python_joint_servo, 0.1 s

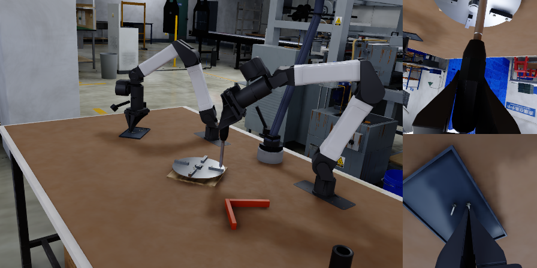R joints -44 21 105 55 90 111, 348 -525 15, 0 0 -100, 42 -91 0, 1. L joints 50 -21 122 26 92 1, 286 36 185, 54 -60 -59, 75 66 1, 29. Camera 1032 922 531, -57 -76 -31, -81 58 6
right.servo_j([-0.774, 0.361, 1.826, 0.957, 1.574, 1.938])
right.gripper.move(0.001)
left.servo_j([0.878, -0.369, 2.126, 0.447, 1.602, 0.013])
left.gripper.move(0.029)

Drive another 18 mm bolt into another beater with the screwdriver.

right.gripper.move(0.000)
left.servo_j([0.878, -0.371, 2.126, 0.447, 1.602, 0.013])
left.gripper.move(0.018)
